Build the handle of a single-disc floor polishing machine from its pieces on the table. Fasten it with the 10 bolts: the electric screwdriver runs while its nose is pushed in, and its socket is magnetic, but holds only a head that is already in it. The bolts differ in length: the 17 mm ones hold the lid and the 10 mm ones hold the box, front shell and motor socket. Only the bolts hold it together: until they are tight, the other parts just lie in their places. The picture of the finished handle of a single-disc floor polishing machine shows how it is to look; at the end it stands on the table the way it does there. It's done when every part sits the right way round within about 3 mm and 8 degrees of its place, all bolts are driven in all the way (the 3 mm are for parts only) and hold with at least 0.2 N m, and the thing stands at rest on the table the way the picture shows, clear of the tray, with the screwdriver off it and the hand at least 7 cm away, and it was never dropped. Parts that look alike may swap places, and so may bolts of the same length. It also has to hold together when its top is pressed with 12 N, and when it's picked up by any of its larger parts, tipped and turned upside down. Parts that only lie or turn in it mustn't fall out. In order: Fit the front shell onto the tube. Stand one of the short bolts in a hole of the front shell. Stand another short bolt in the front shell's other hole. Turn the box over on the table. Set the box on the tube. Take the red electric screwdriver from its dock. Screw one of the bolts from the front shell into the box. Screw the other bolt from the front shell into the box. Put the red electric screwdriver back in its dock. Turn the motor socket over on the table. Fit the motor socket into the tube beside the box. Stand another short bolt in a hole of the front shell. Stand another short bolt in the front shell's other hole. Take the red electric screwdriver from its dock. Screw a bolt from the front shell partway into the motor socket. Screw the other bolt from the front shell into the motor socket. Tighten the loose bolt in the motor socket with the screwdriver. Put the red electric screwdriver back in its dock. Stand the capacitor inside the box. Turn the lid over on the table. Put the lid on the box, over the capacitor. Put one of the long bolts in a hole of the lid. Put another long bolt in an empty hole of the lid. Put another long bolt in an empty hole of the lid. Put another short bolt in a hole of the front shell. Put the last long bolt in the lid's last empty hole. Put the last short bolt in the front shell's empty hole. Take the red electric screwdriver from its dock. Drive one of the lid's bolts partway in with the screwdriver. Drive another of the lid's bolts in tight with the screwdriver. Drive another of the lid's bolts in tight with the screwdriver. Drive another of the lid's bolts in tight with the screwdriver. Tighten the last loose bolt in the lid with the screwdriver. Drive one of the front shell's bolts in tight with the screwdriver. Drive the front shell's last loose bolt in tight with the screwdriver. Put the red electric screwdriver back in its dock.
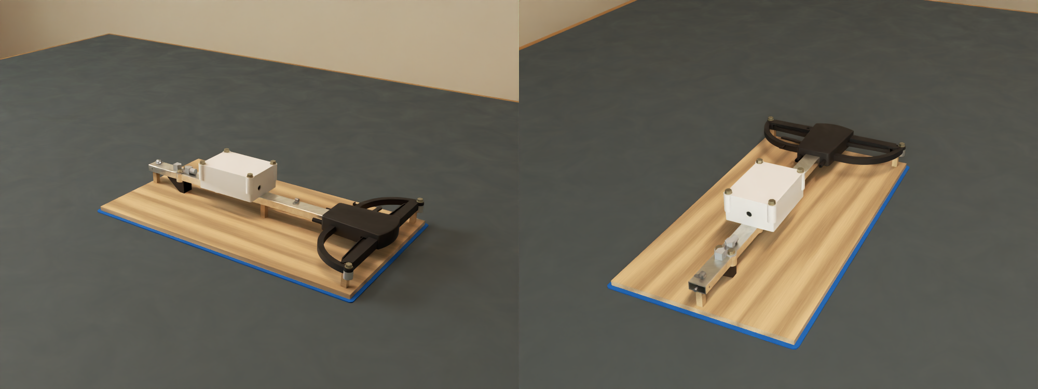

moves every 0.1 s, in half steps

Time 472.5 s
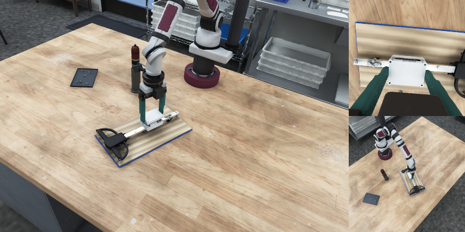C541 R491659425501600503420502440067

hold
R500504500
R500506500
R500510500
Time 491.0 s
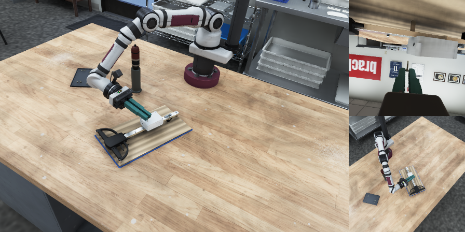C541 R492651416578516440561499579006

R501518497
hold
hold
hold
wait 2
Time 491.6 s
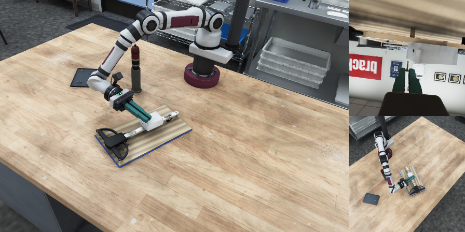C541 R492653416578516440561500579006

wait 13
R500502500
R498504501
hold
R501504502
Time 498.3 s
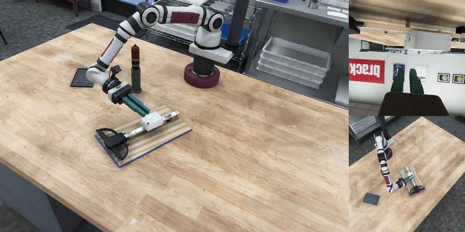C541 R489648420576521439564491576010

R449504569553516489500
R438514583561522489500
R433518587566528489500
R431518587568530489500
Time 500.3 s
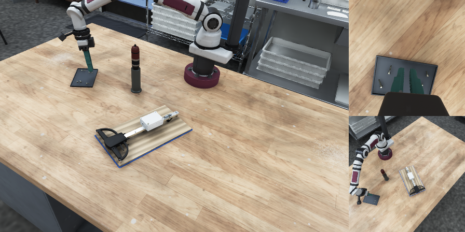C541 R416666506509599495509494401010

R459520557521538512500
R472524538515526508500
R485524519
R494520506
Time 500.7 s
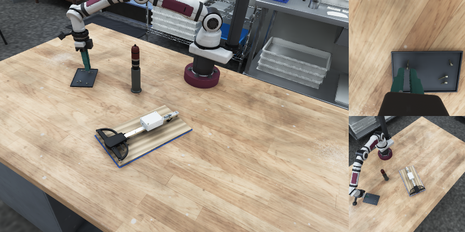C541 R412671513505600502494502400010

R498512501
hold
hold
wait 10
R500502500
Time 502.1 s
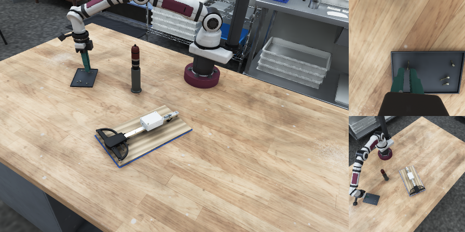C541 R411672513504600502494502400010

R500504500
R500508500
R500510500500502500500
R499510498
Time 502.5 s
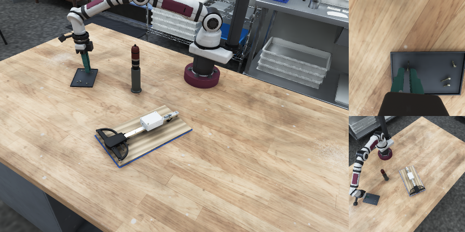C541 R411673513504600502493502400010

R499508498
R500508500
R498506501
R498504501
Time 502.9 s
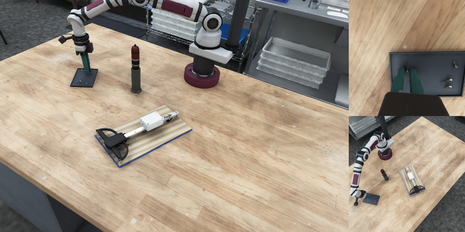C541 R411675513504600502493502400010

hold
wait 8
R500502500500500500496
hold
hold
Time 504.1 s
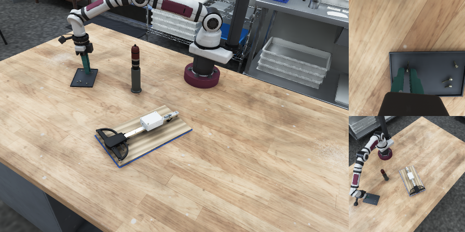C541 R411675513504600502493502400007

R500502500500500500497
hold
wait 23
R502492499
R501478497
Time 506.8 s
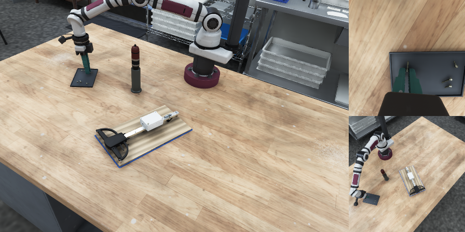C541 R411674513504600502493502400006

R498464482494494502500
R494456462489486504500
R498454434482476508500
R504456408472468511500
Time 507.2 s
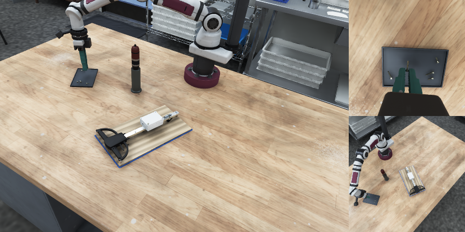C541 R411666505501600495503495400006

R511458398466462511500
R516460394464458512500
R523460394461456515500
R528462397459456515500
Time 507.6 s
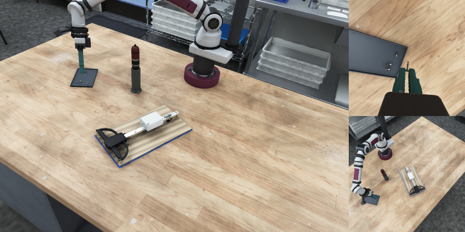C541 R415657483497595470533473409006

R535462399456452514500
R542462401456450514500
R551464404452448515500
R557470410452448515500
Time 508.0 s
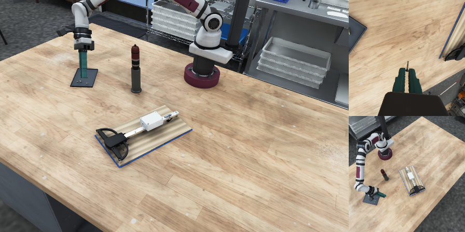C541 R424648462503582443564455438006

R565474416450446516500
R576478421450444516500
R584484427449444516500
R590490433449444516500
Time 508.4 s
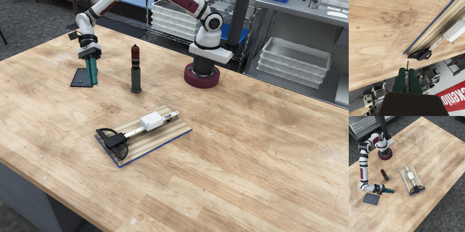C541 R440643446521560423586451485006

R596496444450444516500
R603502454452444515500
R607504461454446515500
R611504467456450514500
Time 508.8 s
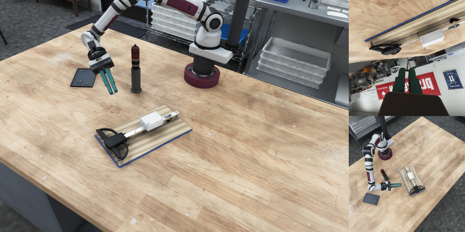C541 R462643437546538420587465534006

R612506475458450513500
R612510481460452513500
R605514487464456512500
R599516494468462510500
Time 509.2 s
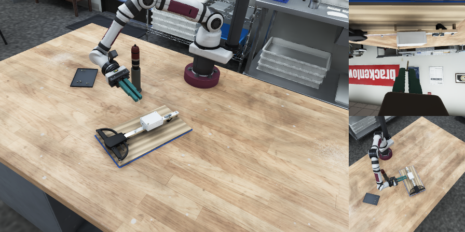C541 R485645433568522430573488568006

R578522502475470508500
R557530507483480505500
R532532507492488502500
R514526504
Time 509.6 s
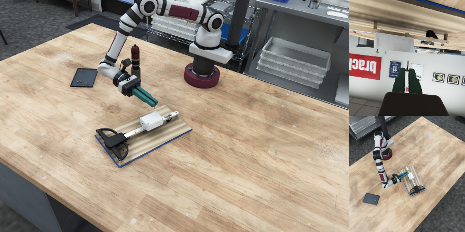C541 R497651434577517439562501579006

R503516501
R500506500500500500500
hold
hold
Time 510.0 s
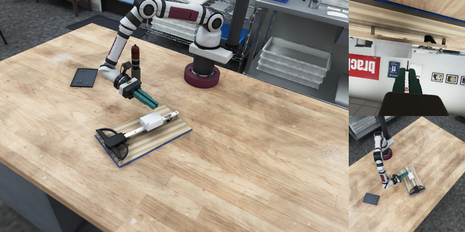C541 R497652434578517440561501579006

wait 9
R501502502
hold
R500502500
R500504500
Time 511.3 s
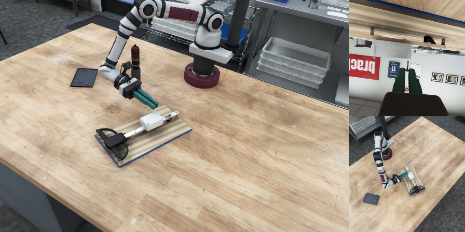C541 R497653434578517440561501579006

hold
R500504500
R500504500
R500504500
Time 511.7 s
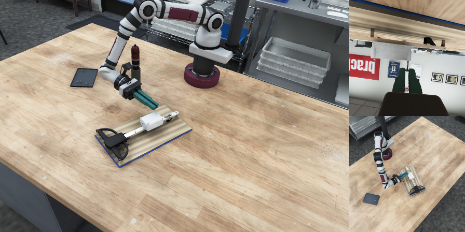C541 R497654434578517440561501579006

R500504500
R502504499
hold
hold
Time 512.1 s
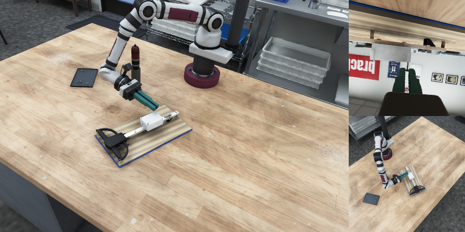C541 R497654434578517440561501579006

hold
hold
hold
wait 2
R500502500
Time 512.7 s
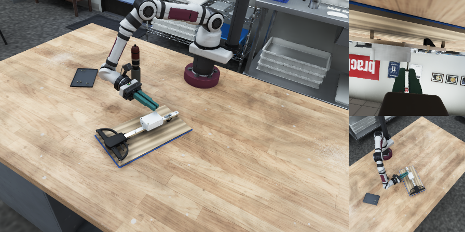C541 R498654434578517440561501579006

R500506500
R500508500
R498508501
R498506501
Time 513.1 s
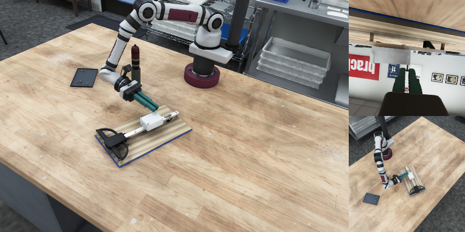C541 R497656434578517440561501579006

hold
R500502500
hold
hold
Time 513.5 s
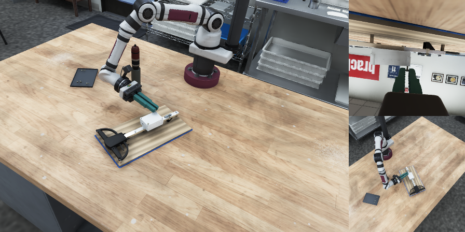C541 R497656434578517440561501579006

hold
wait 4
R500500500500500500509
hold
hold
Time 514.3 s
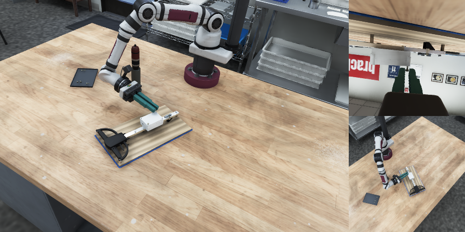C541 R497656434578517440561501579014

hold
hold
hold
hold
R500496500
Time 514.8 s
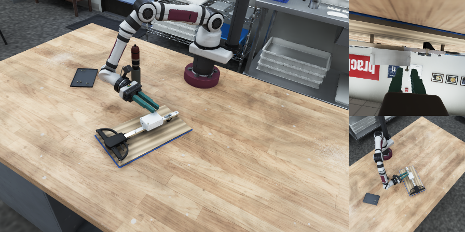C541 R497656434578517440561501579015

R500492500
R498488501
R498484501
R501482502
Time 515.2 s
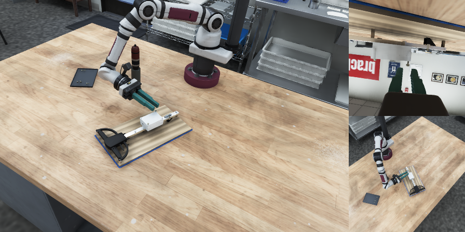C541 R497653434578517439561501579015

R501478502500500500495
R498474501
R486478509504500505500
R464486524511502513500
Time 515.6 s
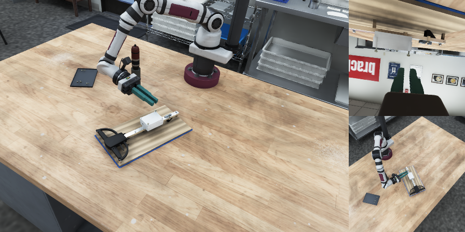C541 R495649436577521440562501579010

R441496540519504521500
R425506549525504526500
R415516557529504531500
R409520563532504534500
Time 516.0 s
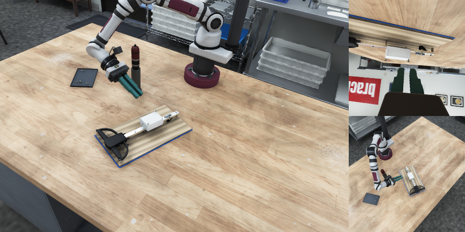C541 R479651447569546443564499577010

R409520565532504534500
R409520565530506535500
R409522565530506535500
R406522566532504534500
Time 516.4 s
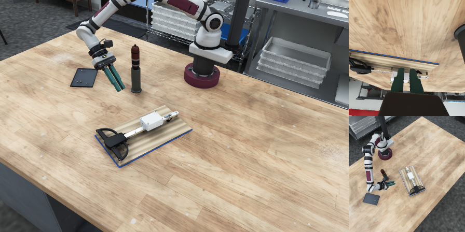C541 R461655460553571454567499574010

R406520566532504534500
R408520565532506536500
R409522563532506536500
R408524561532504536500
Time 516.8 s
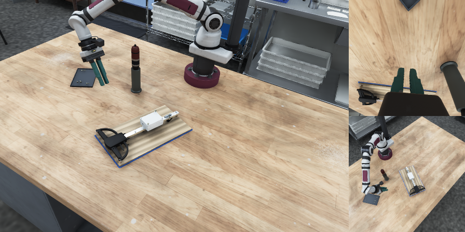C541 R442660473532590470570499571010

R409524563532504536500
R409524563531506536500
R410522560530506535500
R415518557529504533500
